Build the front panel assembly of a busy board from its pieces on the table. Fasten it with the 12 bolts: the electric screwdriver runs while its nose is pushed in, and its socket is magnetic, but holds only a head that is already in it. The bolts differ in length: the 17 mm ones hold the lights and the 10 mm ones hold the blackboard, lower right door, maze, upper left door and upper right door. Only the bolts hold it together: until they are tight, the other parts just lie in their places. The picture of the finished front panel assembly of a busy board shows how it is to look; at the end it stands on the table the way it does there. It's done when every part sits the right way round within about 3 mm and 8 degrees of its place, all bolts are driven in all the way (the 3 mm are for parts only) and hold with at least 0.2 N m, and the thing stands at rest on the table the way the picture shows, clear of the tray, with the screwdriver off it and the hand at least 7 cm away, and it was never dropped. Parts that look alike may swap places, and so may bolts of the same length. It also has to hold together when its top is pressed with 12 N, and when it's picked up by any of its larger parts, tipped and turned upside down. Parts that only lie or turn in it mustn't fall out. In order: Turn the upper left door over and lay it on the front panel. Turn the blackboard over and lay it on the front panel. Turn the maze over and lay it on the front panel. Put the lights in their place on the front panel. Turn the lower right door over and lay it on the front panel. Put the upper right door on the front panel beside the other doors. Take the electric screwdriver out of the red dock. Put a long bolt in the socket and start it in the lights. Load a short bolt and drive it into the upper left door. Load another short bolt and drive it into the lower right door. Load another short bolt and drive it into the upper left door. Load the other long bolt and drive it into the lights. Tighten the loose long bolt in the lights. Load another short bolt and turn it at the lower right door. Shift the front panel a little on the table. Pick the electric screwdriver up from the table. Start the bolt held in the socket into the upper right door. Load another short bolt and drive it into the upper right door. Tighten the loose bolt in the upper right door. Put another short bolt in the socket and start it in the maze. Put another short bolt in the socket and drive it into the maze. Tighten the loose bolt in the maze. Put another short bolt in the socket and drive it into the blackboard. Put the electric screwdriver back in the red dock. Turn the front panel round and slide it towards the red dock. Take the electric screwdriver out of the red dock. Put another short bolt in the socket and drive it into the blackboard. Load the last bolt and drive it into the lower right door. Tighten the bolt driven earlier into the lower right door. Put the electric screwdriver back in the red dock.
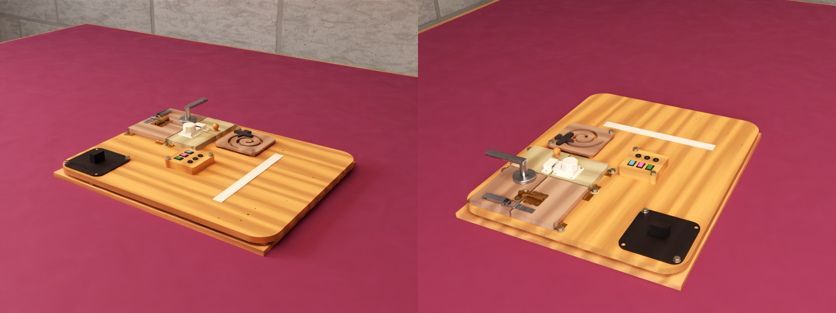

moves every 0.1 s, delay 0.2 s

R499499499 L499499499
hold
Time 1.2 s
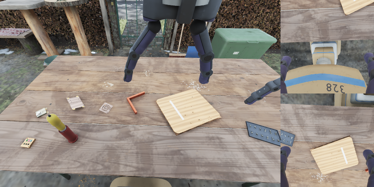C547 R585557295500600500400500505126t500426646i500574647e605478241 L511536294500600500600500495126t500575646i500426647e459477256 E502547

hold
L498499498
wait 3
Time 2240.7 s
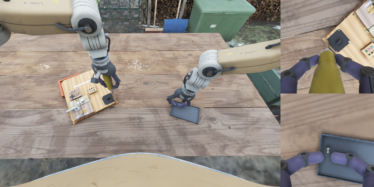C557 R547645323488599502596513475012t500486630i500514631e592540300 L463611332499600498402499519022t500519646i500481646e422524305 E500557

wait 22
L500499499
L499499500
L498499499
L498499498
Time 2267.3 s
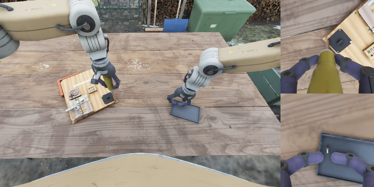C557 R547643324488599502596513475012t500486630i500514631e592538301 L463611332500600499402500519022t500519645i500480646e419530306 E500557

hold
hold
hold
hold
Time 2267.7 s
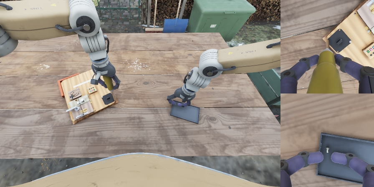C557 R547645323488599502596513475012t500486630i500514631e592540301 L463612332500600499402500519022t500519645i500480646e419530305 E500557

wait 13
R500500499
R500502500
R500504500500501499500
R499504500
R499504499
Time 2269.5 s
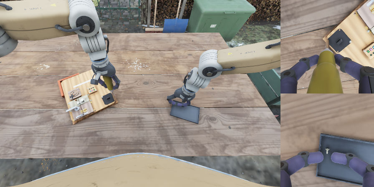C557 R547646324488599502596513475012t500486630i500514631e592540301 L463612332500600499402500519022t500519645i500480646e419530305 E500557

R500503499
R500502499 L500499498
R500501499
R500501499
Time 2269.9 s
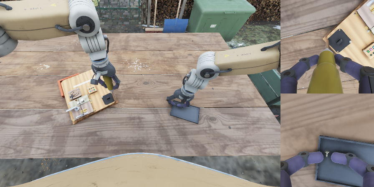C557 R547648324488599502596512474012t500486630i500514631e591542301 L463612332500600499402500519022t500519645i500480646e419530305 E500557

R500501499
R500498499
hold
hold
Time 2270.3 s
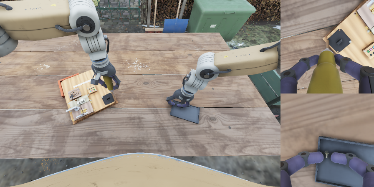C557 R547649324488599502596512474011t500486629i500514630e591542301 L463612332500600500402500519022t500519645i500480646e419530305 E500557

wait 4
Rt500502500i500498500
R499500499i500497499
R499502499t500503499i500496498
R500502499t500503499i500495498e501507499
R500502498
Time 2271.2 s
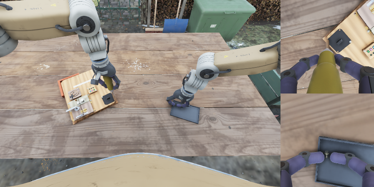C557 R547649324488599502596512474009t500487629i500512630e591542301 L463612332500600500402500519022t500519645i500480646e419530305 E500557

hold
R500498498t500501501i500498500
hold
R500501499t500501500
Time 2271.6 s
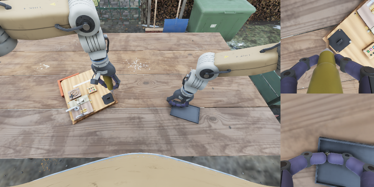C557 R547649324488599503596512474001t500491627i500508628e591543301 L463612332500600500402500519022t500519645i500480646e419529305 E500557

R500502499t500502500i500498500
R500497498i500498499
hold
Rt500502500i500497499
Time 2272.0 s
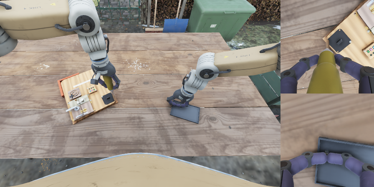C557 R547649324488599502596512474000t500492628i500507629e591543301 L463612332500600500402500519022t500519645i500480646e419530305 E500557

hold
hold
Ri500496498
R500499499i500498499
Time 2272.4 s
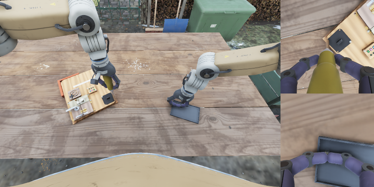C557 R547648324488599502596512474000t500493629i500507629e591543300 L463612332500600500402500519022t500519645i500480646e419529305 E500557

Rt500501500i500499500
R500500499t500499500i500501500
hold
R499500499t500500501i500499500
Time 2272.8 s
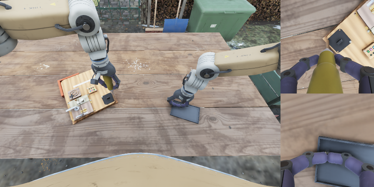C557 R547648324488599502596512474000t500493629i500507630e591543300 L463612332500600500402500519022t500519645i500480646e419529305 E500557

R499500499t500502500i500496499
hold
Rt500502499
Ri500496498
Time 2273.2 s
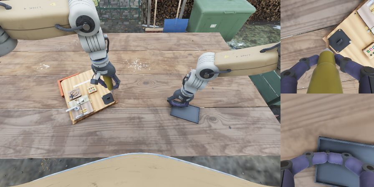C557 R547649324488599502596512474000t500493629i500507629e591543301 L463612332500600500402500519022t500519645i500480646e419530305 E500557

hold
hold
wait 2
R500499498500500499500
R502498498500500498500
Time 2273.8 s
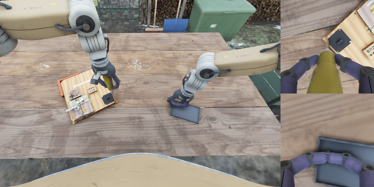C557 R547649324488599502596512474000t500493629i500507629e591543301 L463612332500600500402500519022t500519645i500480646e419530305 E500557

R505497498499500495500
R508497497498500493500
R509498496497500491500
R510498496497500490500i500496498
